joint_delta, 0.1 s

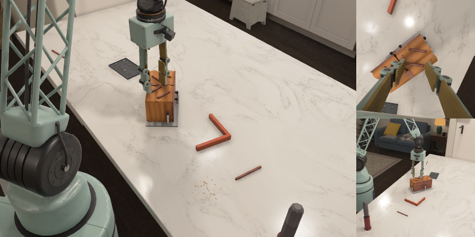R joints 10 20 131 0 28 -68, 554 -87 141, 1 0 -100, -86 52 0, 59. Torso joints 11. Base. Camera -384 -426 822, 73 20 -65, 26 -97 0

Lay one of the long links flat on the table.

R500492496500513500507 B500500500
